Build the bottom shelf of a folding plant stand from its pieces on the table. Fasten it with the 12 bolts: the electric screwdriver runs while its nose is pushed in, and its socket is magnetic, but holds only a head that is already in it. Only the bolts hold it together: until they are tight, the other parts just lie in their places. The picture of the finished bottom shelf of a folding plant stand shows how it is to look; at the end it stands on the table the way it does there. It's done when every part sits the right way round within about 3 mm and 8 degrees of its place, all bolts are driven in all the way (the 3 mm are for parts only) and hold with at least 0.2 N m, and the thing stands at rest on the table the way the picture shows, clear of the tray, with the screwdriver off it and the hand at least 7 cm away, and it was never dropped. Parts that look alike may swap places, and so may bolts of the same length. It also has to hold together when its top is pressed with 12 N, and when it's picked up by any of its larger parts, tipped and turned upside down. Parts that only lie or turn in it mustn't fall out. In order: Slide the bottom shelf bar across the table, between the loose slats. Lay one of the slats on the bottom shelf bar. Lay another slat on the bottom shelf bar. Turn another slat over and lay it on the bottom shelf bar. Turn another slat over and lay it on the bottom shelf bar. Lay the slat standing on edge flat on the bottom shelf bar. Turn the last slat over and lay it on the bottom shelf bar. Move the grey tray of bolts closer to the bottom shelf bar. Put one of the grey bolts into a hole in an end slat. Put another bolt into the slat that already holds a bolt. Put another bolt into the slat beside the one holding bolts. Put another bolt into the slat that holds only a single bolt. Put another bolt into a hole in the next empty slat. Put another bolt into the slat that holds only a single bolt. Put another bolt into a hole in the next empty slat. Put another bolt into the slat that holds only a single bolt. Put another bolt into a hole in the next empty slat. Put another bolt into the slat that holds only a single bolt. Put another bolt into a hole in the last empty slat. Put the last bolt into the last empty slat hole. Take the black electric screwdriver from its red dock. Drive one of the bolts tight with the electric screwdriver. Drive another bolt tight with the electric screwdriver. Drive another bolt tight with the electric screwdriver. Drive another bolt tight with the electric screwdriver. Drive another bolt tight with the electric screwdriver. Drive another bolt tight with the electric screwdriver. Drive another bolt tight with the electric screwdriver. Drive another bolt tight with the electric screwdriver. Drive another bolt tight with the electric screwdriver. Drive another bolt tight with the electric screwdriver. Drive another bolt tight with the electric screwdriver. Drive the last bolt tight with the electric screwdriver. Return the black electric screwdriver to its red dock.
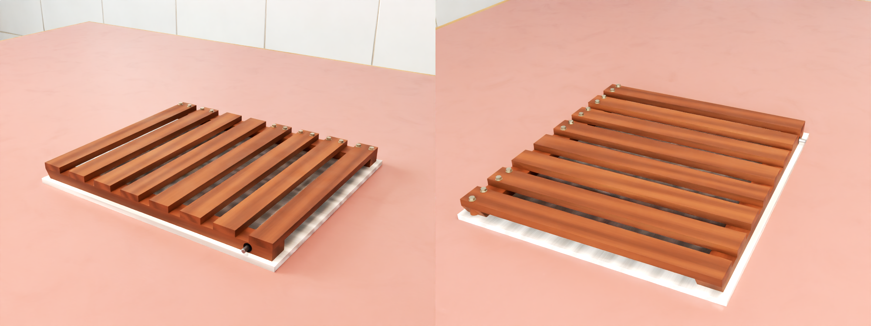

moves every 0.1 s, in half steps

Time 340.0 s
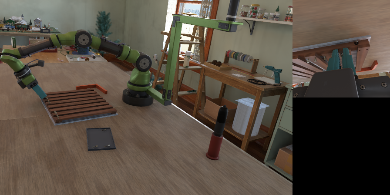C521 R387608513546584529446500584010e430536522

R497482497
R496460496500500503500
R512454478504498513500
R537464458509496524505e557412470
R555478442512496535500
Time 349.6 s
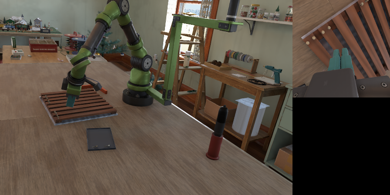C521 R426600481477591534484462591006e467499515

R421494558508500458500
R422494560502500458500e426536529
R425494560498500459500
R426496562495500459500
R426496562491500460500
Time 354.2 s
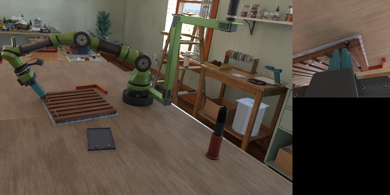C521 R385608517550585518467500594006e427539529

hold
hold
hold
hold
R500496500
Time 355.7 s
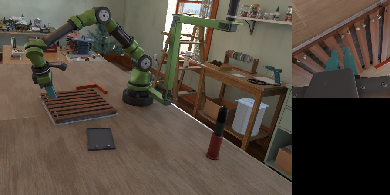C521 R407599492513593535465471589012e452508517

R569500430503496536500
R569500430500494535500
R569500430496494534500
R570500428493496534500e555482480
R571500430490496533500
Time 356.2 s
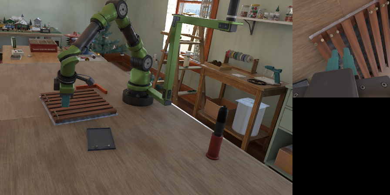C521 R426599473480592533472462588012e469501510

R571500430488494535500
R570500431484494533500
R571498430481494533500
R574498430479494530500
R576500429476492530500
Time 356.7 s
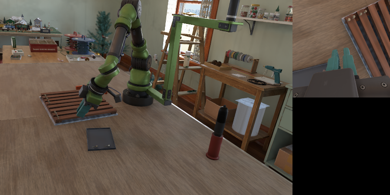C521 R446599454450585517478469592012e485499503

R576502429473492527500
R577502430470492527500e542514475
R577502430468490524500e525518474
R576506431468488521500e516524470
R565520441469490517500e507532464
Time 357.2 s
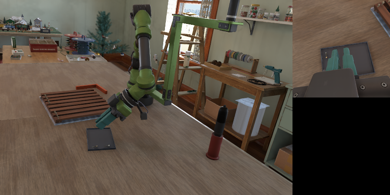C521 R465599438432573492475487596012e495504496

R550532454475492512500e502538460
R527538473487496506500e493536466
R509538489494498503500e486530475
R500524497
hold
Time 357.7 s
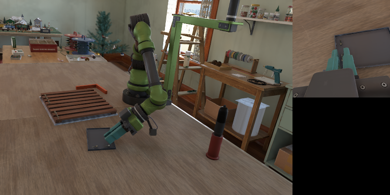C521 R475608429428566478471500596012e494512488

hold
hold
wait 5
R500504500
R499512501
R499516501
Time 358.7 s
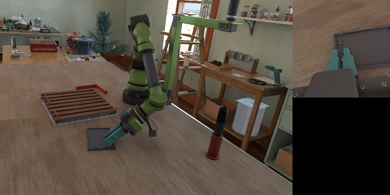C521 R475610429428566478471500596012e494513488

R500514500
R499508501
R498504504
R497502506
R498500507
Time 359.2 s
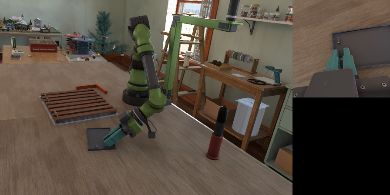C521 R474611430428566478471500596012e494514487

R498500507
R497498506
R497494503
R500488500
R501484499500494500500
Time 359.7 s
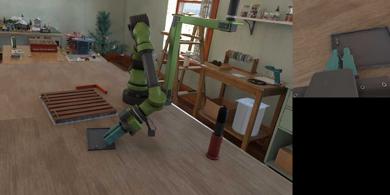C521 R474610431428566478470500596012e493512488

R501480499500486500500
R501480499500482500500
R500480497500482500500
R502480496500482500500
R503480497500482500500
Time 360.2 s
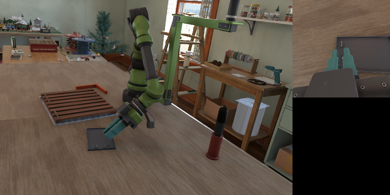C521 R474604430433566466455500589012e492506494

R501486499500486500500
hold
hold
hold
Re530494503
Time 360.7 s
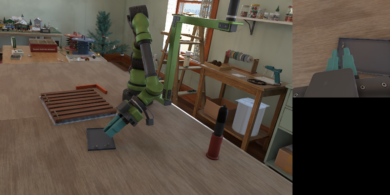C521 R474603430434566463451500587012e491504496

hold
hold
hold
hold
R500504500500498500500
R500512500500496500500
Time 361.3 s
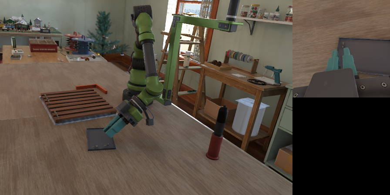C521 R474603430435566462450500587012e495504496

R500522500500496500500
R500526500500496500500
R501524499500494500500
R503522500500494500500
R500520500500494500500
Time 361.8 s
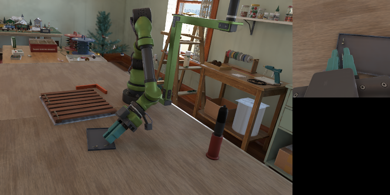C521 R475609430436566459446500584012e495507493

R500518500500494500500
R500512500
R500506500
R500504500500500500488
hold
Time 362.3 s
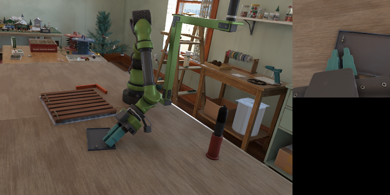C521 R475612430437565458444500583012e495508492

hold
hold
hold
hold
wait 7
R499488501501500499500
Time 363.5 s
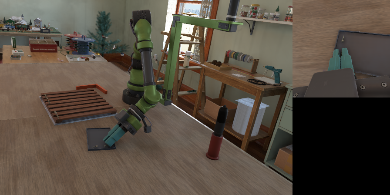C521 R475612430437566458444500583006e495508492

R496466504503500500500
R481454517510504499500
R457460539521508497500
R439472555529510493500
R432486565534512490500
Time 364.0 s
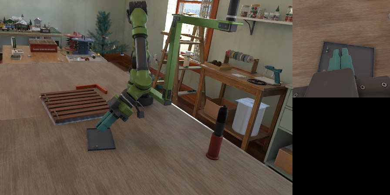C521 R464603439438574473449487585006e490500501

R430492569535512488500
R429492570533510486500
R427494572533510483500
R426496570532510482500
R427496569529508479500
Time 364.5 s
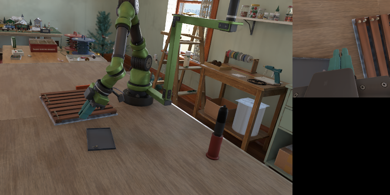C521 R444601458449586504453469583006e480497510

R427494569525508477500
R429494570524508476500
R430496569522506474500
R430498569521506473500
R430496569518506473500
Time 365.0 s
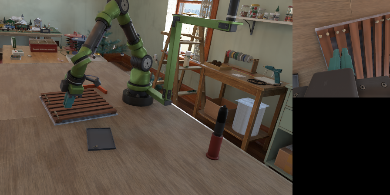C521 R425600477472593526451463579006e468498516

R430496569517506471500e445520523
R432496567514506471500
R432496567510506469500
R430496569507506469500
R431496570506506468500
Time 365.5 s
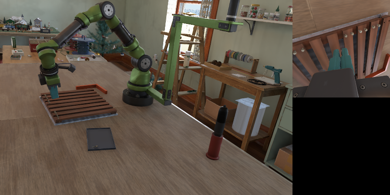C521 R405599495501593536446470578006e453505521

R433496569504506469500
R433496569501506469500
R433496569499504469500
R434498570496506469500
R434500570494506470500
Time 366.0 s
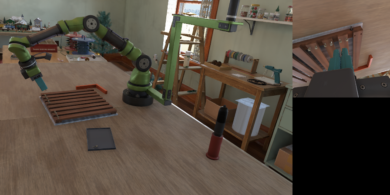C521 R387598514531588535444487582006e437520526

R442504561493506474500
R455512549494504478500
R467522535495502486500
R481530517496502493500
R493532507499500496500
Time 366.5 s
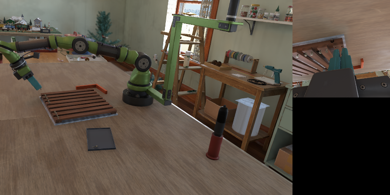C521 R377603523545584529446500584006e426545528

R497520503
hold
hold
hold
R500500500
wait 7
R506504503
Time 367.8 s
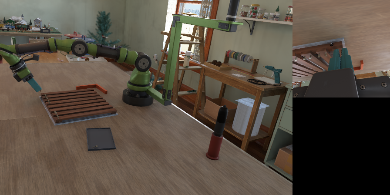C521 R377604524546584530446500584006e425548527

R513506505
R513506505
R507506505
R503506503
R501506501
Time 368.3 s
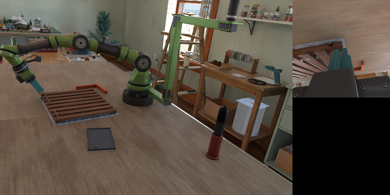C521 R379606525546584530446500584006e426542529

R501508499
R500508500
R500506500
R500504500
hold
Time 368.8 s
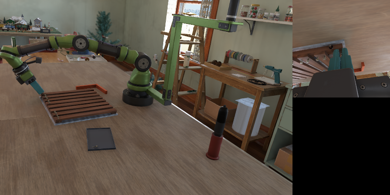C521 R379608525546584530446500584006e426543529

hold
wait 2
Re503498492
hold
R500500500500500500515
R500500500500500500504
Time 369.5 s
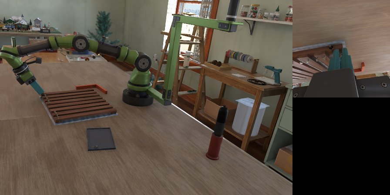C521 R379608525546584530446500584006e426543528

hold
hold
hold
hold
hold
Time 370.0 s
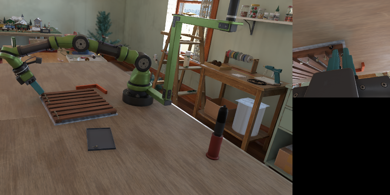C521 R379608525546584530446500584010e426543528

hold
R499492499
R497472497
R504458486501500504500
R520458466508498515500
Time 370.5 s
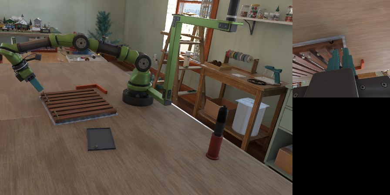C521 R379603523544584530446499584010e427540527

R537468445512498522505
R550486433513498529500
R556498428513498532500
R557502426510498532500
R557502429508498533505
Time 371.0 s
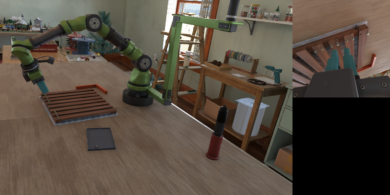C521 R393599506520589540447476581015e443517519

R559502428504498534497
R560500426501498534500
R559498428498498534500
R557498426497498535500
R559500428494500535500
